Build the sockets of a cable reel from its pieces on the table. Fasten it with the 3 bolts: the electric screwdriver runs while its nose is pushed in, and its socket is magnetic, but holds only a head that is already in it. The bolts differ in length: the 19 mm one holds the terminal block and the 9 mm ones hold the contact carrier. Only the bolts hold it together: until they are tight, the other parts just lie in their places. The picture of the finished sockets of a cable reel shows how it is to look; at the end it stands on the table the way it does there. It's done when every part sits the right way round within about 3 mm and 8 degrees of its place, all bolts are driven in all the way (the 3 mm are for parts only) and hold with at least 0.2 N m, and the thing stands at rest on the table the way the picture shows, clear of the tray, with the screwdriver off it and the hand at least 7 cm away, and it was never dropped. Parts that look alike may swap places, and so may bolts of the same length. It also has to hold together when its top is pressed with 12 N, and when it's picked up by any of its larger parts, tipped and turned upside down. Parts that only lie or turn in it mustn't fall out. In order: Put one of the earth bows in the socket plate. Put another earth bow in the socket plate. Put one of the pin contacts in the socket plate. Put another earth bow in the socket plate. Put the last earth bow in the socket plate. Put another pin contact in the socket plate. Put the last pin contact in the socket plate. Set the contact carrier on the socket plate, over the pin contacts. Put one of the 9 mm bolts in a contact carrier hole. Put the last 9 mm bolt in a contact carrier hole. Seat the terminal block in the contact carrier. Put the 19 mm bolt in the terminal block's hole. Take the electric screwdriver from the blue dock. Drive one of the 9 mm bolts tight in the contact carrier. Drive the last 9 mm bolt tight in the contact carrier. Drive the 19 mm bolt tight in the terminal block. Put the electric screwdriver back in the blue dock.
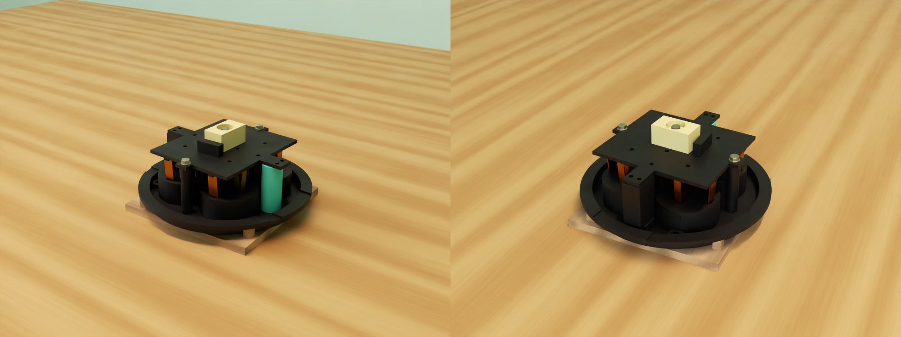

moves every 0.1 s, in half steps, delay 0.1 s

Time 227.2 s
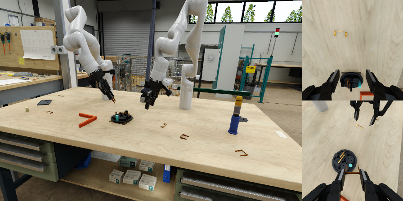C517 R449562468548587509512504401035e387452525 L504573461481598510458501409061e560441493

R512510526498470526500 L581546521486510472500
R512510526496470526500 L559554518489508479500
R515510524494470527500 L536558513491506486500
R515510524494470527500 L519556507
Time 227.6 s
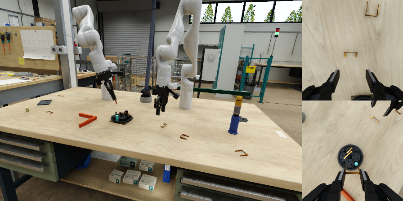C517 R451564474528595515532506405035e398451524 L518584465497600502452500412061e554439498

R512510526494470525500 L508544502
R511510523492472525500 L502530500499500498500
R511510523490472524500 L500518500
R513510524489470522500
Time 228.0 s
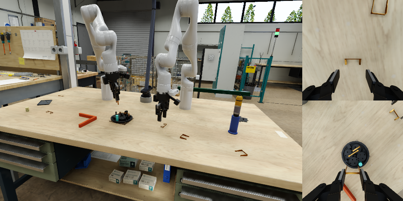C517 R453566478508599514550508414035e410449525 L520592465500600500451500413061e548443493

R511508521489470522500 L500502500
R511508521487470522500
R513510522487470522500
R513510524485470521500
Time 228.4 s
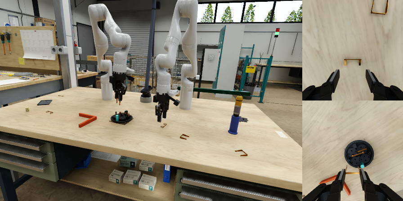C517 R456568483490599505566510426035e420447528 L520592465500600500451500413061e547444492

R511508523483470521500
R511506521481470518500
R512510519484470517500
R512512517484472515500
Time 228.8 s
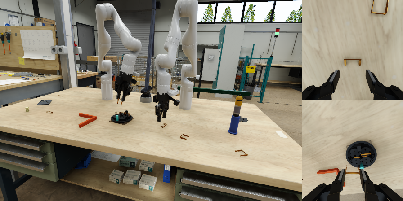C517 R458570487477597490579513440035e429444534 L520592465500600500451500413061e547444492

R511518515485476513500
R507530512490484508500
R506538508495490505500
R503534505
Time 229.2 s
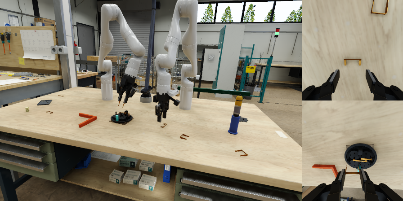C517 R460575490472593478586515451035e436444538 L520592465500600500451500413061e547444492

R501520502
hold
hold
R500500500
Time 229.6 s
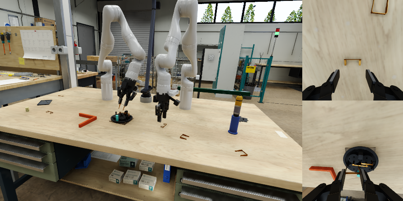C517 R460579490471593477587515452035e439446536 L520592465500600500451500413061e547444492

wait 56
R500502500
R500510500
R498518500
R500524500
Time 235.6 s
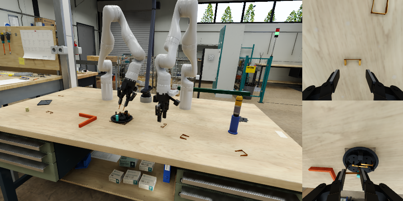C517 R460580490471593477587515452035e440446536 L520592465500600500451500413061e547444492

R500524500
R500522502
R498516500
R500508498
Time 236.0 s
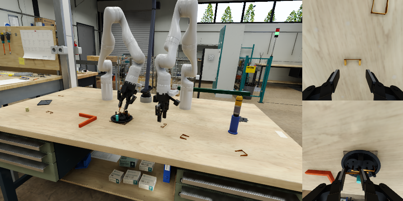C517 R460585490471593477587515452035e442448533 L520592465500600500451500413061e547444493

R500506500e507500504
hold
R501502502
R501502502
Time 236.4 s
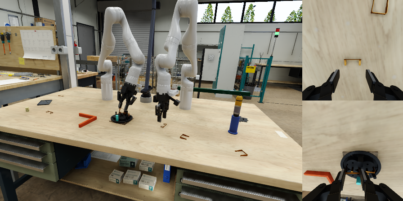C517 R460586490471593477587515452035e443449534 L520592465500600500451500413061e547444492

R501502502500500498500
R500504500499500494500
R499504498500500490500
R497504497501498486500
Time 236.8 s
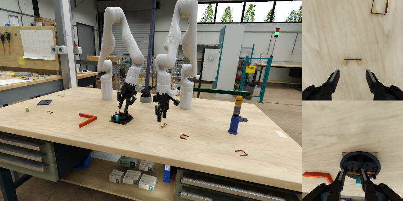C517 R460587490474594476587512452035e443448534 L520592465500600500451500413061e547444493

R496502499504498484500
R494502499506502483500
R495504497508504481500
R491504494517502479500e417508462
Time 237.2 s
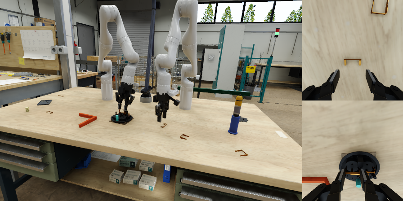C517 R459587490485597480588504452035e435446533 L520592465500600500451500413061e547444493

R492500492519498482500e408516454
R494500492513498489500
hold
R498500500
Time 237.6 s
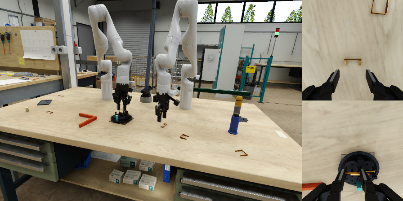C517 R458587489495599489588499453035e420448526 L520592465500600500451500413061e547444493

hold
hold
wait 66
L500502500
R500502498502500499500 L500510500
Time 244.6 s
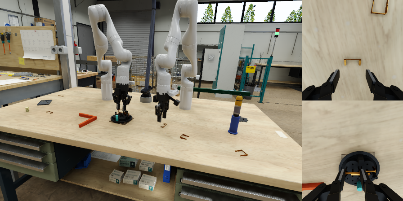C517 R458587489495599489588499453035e420448526 L520592465500600500451500413061e547444493

R500504498507500496500 L502520500
R497506497512502495500 L502530500
R497506497514500493500 L500532498500500500500
R499506496512500493500 L500528500
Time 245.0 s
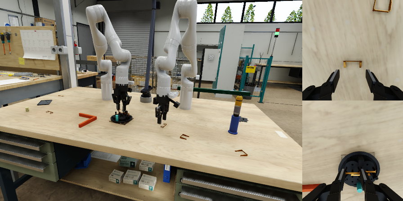C517 R458588488497600493588499453035e417450524 L520596465500600500451500413061e546446490

R499504498510500494500 L500520500
R500502500
hold
L498498500500500500500
